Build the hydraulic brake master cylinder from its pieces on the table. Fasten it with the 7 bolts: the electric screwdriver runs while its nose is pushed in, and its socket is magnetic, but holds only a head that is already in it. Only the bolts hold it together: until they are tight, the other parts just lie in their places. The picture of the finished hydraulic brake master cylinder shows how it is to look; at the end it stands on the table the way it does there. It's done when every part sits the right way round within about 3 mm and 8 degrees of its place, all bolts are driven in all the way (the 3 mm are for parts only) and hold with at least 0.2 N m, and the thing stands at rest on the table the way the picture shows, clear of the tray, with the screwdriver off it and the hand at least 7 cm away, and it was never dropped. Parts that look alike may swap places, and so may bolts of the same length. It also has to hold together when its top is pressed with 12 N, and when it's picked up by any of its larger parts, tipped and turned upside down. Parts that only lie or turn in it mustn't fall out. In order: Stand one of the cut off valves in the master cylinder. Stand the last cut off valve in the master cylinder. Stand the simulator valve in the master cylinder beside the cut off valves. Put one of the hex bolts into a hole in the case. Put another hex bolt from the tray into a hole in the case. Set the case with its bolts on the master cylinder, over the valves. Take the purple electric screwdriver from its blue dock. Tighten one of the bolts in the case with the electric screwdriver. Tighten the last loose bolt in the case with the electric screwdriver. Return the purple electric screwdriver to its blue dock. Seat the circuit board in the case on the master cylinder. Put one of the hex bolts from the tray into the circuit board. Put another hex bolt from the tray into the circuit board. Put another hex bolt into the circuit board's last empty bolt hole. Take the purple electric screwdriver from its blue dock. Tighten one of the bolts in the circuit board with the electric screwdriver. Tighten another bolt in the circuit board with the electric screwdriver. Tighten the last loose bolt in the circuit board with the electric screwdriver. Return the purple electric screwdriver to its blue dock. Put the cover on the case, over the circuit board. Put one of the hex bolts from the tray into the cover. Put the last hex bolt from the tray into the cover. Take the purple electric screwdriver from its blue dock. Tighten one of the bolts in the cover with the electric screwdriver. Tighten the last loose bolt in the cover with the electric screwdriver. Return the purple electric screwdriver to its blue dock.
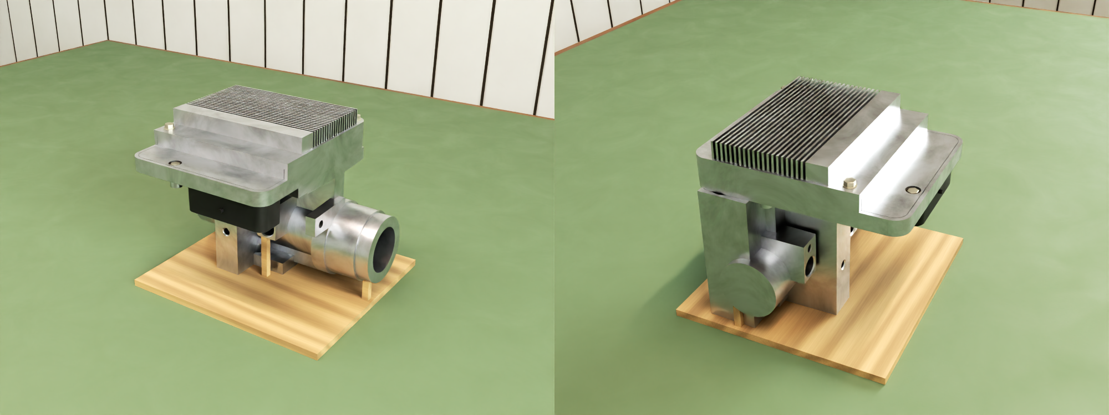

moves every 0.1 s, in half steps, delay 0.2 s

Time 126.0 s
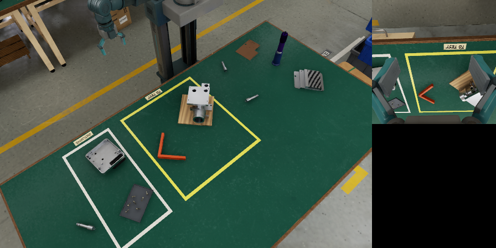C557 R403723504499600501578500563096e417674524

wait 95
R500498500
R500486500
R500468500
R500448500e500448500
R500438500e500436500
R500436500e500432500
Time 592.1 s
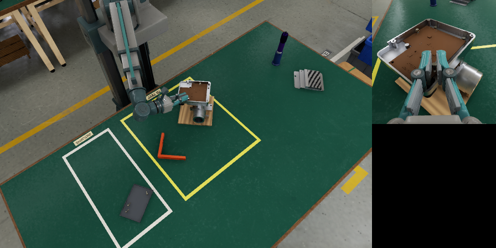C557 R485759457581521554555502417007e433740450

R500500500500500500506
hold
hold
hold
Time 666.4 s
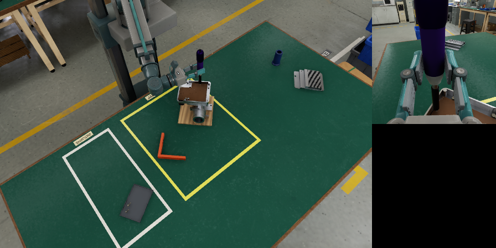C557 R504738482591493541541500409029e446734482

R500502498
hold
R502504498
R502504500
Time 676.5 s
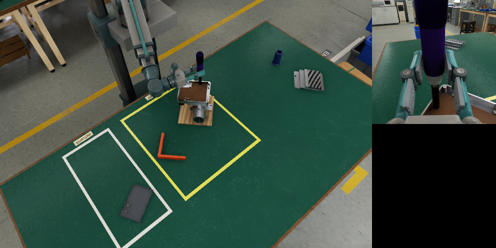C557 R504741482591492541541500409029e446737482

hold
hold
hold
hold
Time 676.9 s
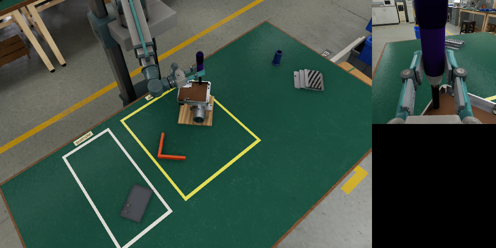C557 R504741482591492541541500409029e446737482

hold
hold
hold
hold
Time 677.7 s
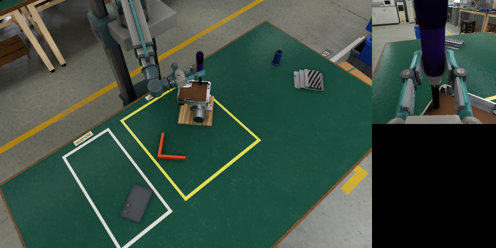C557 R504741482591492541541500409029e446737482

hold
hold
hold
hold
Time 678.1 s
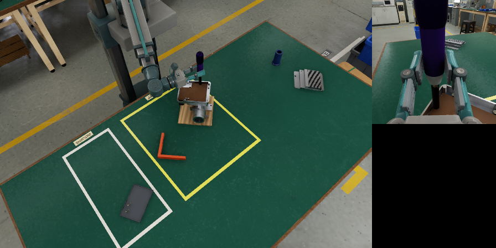C557 R504741482591492541541500409029e446737482

hold
hold
hold
hold
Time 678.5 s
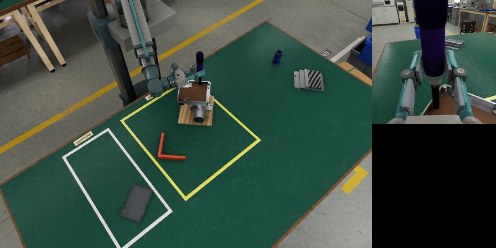C557 R504741482591492541541500409029e446737482

hold
hold
hold
hold
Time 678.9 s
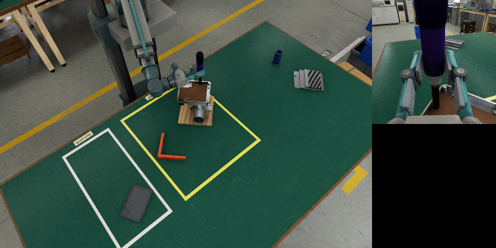C557 R504741482591492541541500409029e446737482

hold
R500506500
R500502502
R500498502
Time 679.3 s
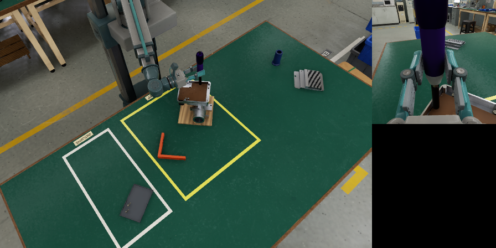C557 R504741482591492541541500409029e446737482

R500492500
R498486500
R498476500
R495468497
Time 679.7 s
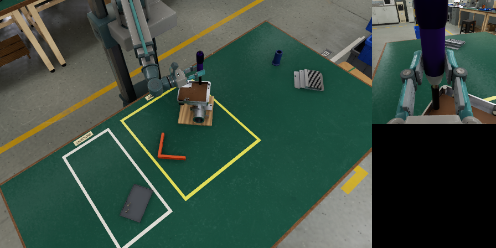C557 R504740482591492541541499409029e446736482

R480464480
R463474456
R444482432
R429490416
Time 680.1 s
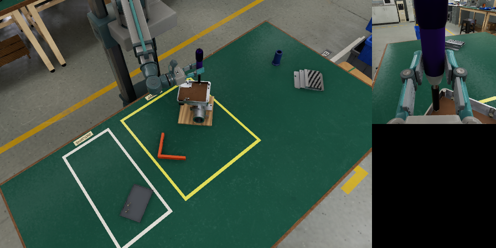C557 R503735481591493541541500409029e445733482

R420496412
R420500416
R438502435
R459504457
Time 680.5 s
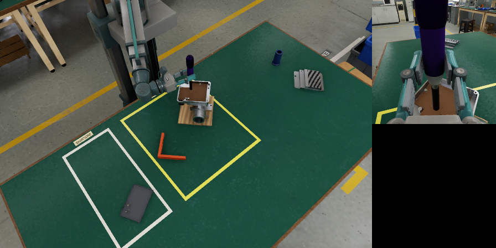C557 R493734469591493541541500409029e437731471

R481504477
hold
hold
hold
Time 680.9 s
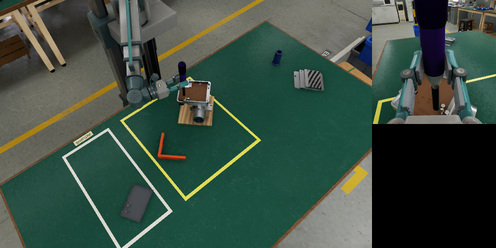C557 R485734461591493541541500409029e431732462

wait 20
R500500500
R502502500
R506502497
R507502496
R509502494502500500500
R507504495
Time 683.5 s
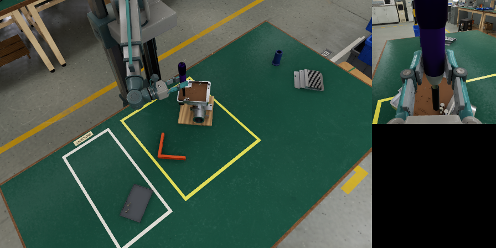C557 R485735460591493541541500409029e431733462

R505508493
R503510495
R504510497
R502508502
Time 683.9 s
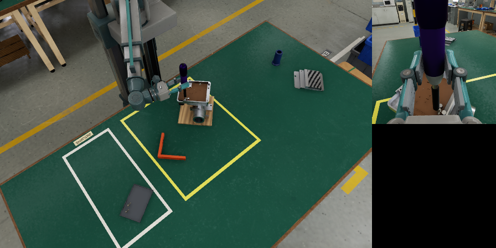C557 R486736459591493541541501409029e432734460

R502508502
R500506502
hold
R500498500
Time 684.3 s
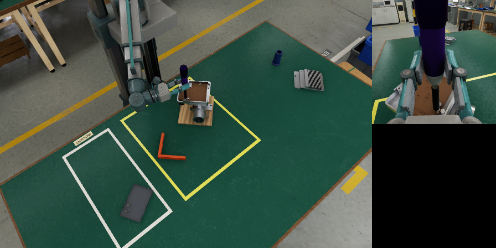C557 R486737459591492541541501409029e432735460

hold
hold
hold
hold
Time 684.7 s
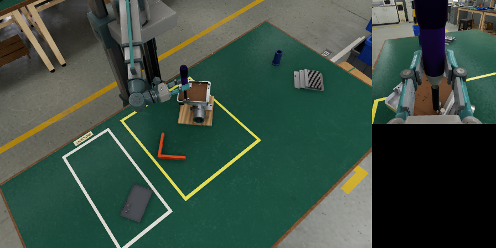C557 R486737459591493541541501409029e432735460

hold
hold
R500500500500500498500
R502502502
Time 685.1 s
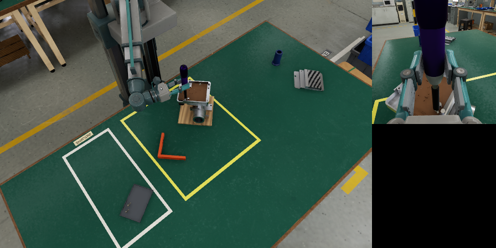C557 R486737459591493541541501409029e432735460

hold
R502502502
hold
hold
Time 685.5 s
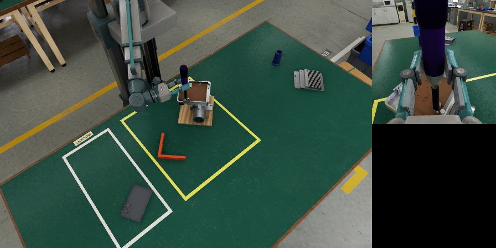C557 R487737459591492541541500409029e432735460

hold
hold
R500500500
hold
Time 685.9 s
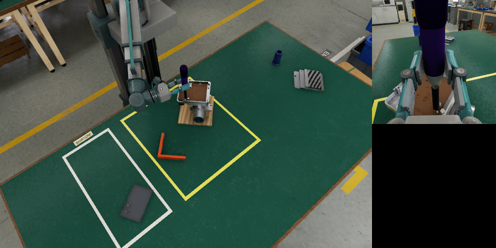C557 R487737459591493541541500409029e432735460

R498500500
R498502500
R498500498
R496500499
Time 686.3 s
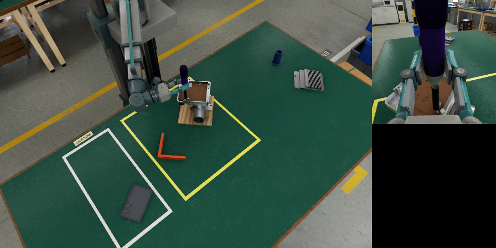C557 R486738459591492541541500409029e432735460

hold
R496500499
R496502499
R496500499
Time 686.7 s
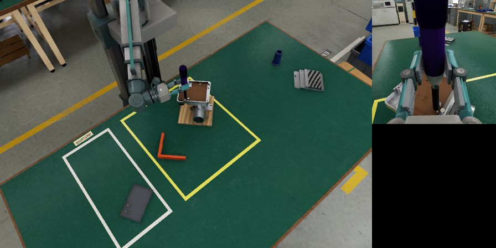C557 R486738459591491541541500409029e432736460

R498500500
R500502500
hold
hold
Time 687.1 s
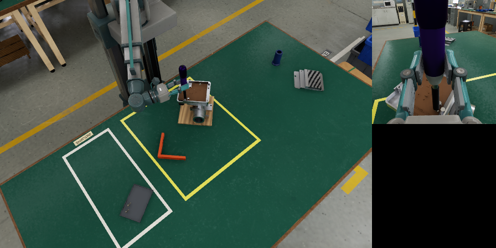C557 R486738459591492541541500409029e431736460

hold
hold
hold
hold
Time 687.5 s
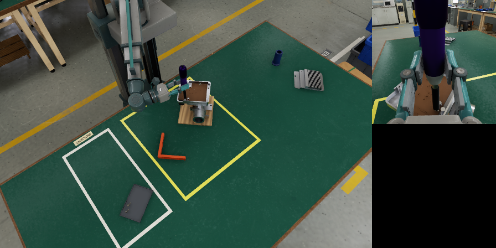C557 R486738459591492541541500409029e431736460

hold
hold
R502504498
R502504500
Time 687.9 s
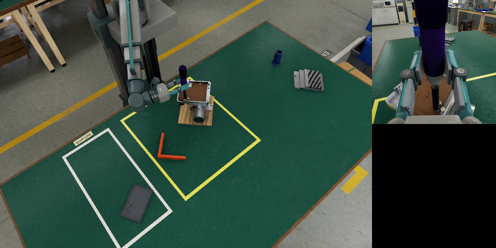C557 R486738459591492541541500409029e431736460

hold
R502502502
hold
R500504502
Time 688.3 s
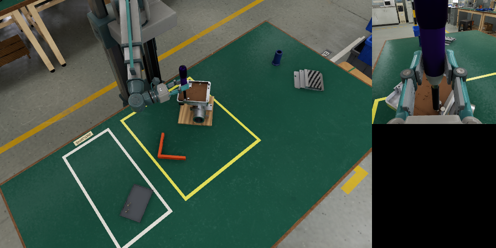C557 R486738459591492541541500409029e431736460

R498504500
hold
R500504498
hold
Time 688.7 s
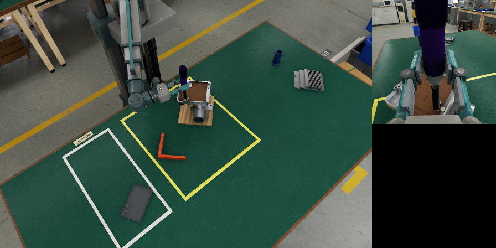C557 R486738459591492541541500409029e431736460

hold
R502502500
hold
hold
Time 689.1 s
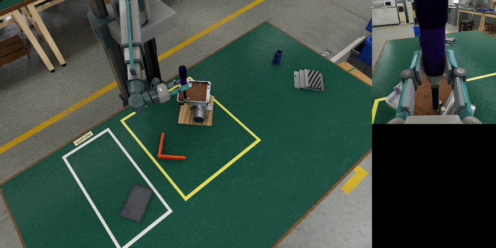C557 R486738459591492541541501409029e431736460

hold
hold
hold
hold
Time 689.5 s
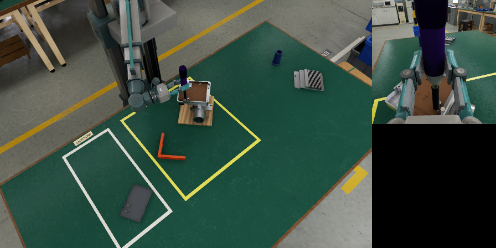C557 R486738459591492541541500409029e432736460

hold
R500502502
R500504502
R500506502
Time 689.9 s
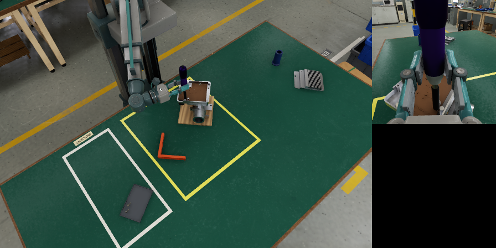C557 R486738459591492541541500409029e432736460

R500506502
R500506502
hold
R500506502
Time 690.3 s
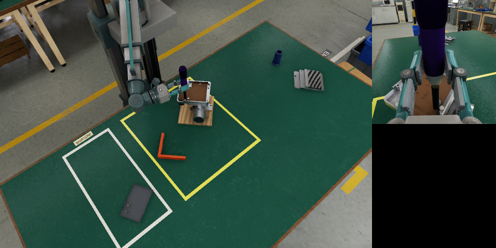C557 R486739459591492541541499409029e432736460

hold
R500506502
hold
R500506502
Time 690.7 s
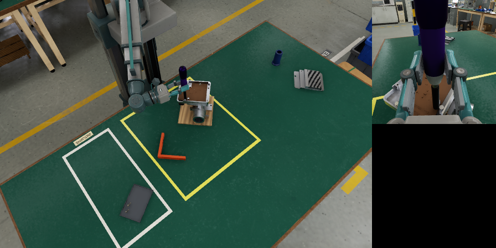C557 R486739459591492541541499409029e431737460

hold
R501506504
hold
R501506504
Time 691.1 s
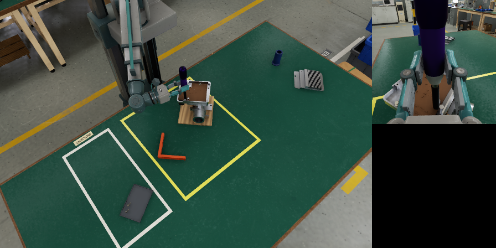C557 R486739458591492541541499409029e431737460

R500506502
hold
R500506502
hold
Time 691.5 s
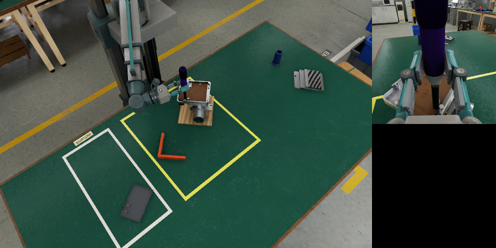C557 R486740459591492541541499409029e431737460

hold
R501506504
hold
hold
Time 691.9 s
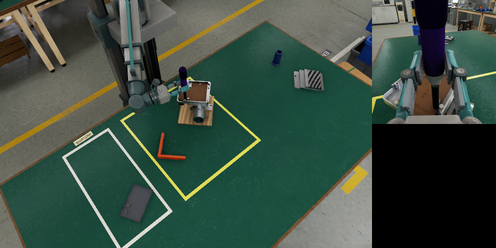C557 R486740458591492541541499409029e431738460

R500506502
hold
R500506502
hold
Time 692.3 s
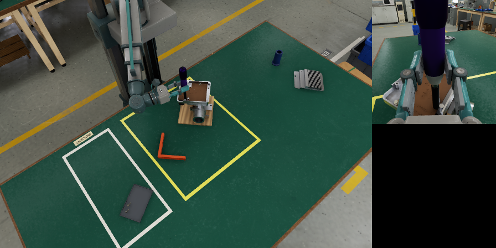C557 R486740458591492541541499409029e431738460

R501506504
hold
R501506504
hold
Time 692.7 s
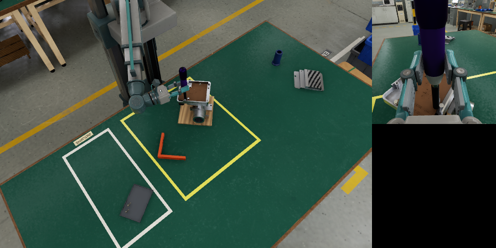C557 R486740458591492541541499409029e431738460

R500506502
hold
hold
hold
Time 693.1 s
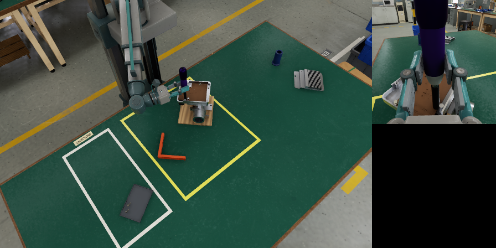C557 R486741459591492541541499409029e432738460

hold
hold
hold
hold
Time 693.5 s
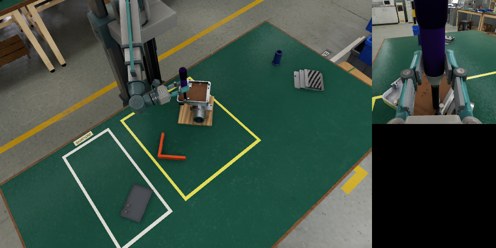C557 R486741458591492541541499409029e432738460

hold
hold
hold
hold
hold
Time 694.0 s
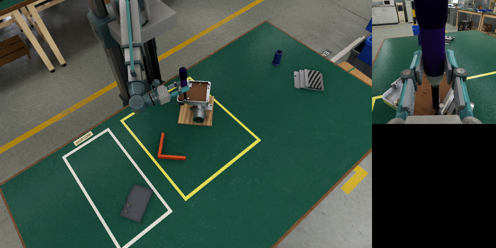C557 R486741458591492541541499409029e432738460

hold
hold
hold
hold
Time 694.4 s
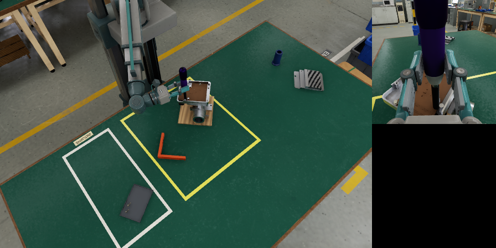C557 R486741458591492541541499409029e432738460

hold
hold
hold
hold
hold
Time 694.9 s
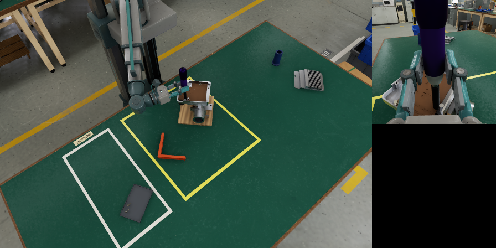C557 R486741458591492541541499409029e432738460

hold
hold
hold
hold
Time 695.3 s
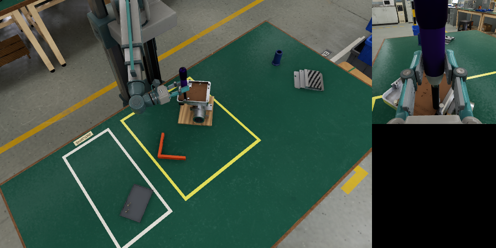C557 R486741458591492541541499409029e432738460

hold
hold
hold
hold
hold
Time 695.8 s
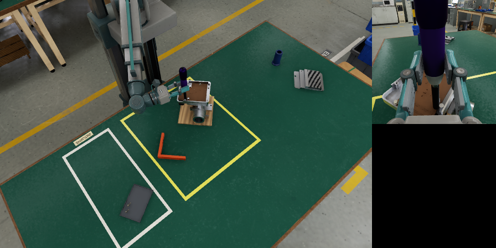C557 R486741458591492541541499409029e432738460

hold
hold
hold
hold
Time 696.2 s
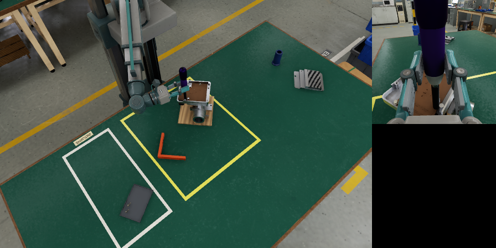C557 R486741458591492541541499409029e432738460

hold
hold
hold
hold
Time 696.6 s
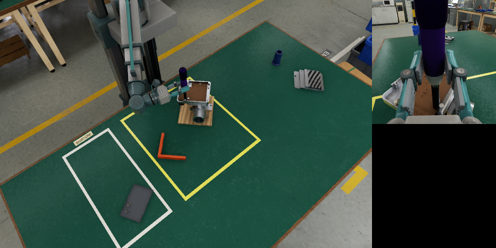C557 R486741458591492541541499409029e432738460

hold
hold
hold
hold
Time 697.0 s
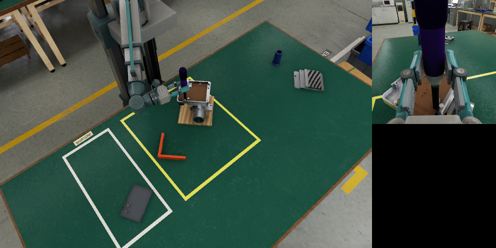C557 R486741458591492541541499409029e432738460

hold
R499502504
R499498504
R499492504
R498488502
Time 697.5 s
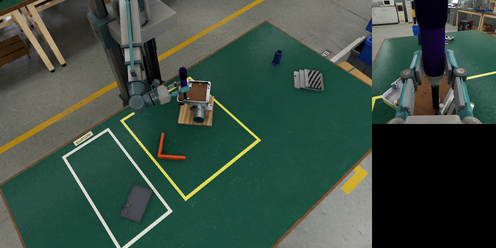C557 R486741458591492541541499409029e432738460

R498478502
R497468505
R490462522
R485466540
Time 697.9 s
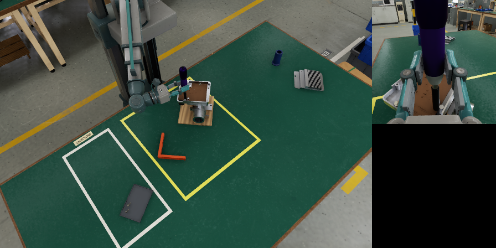C557 R486739458591492541541499409029e432737460

R480478565
R477488582
R478500576
R484506554
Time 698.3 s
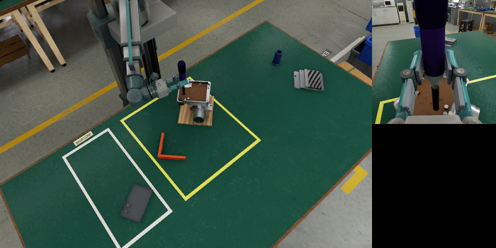C557 R484734462591492541541501409029e430732465

R492508530
R496504513
hold
hold
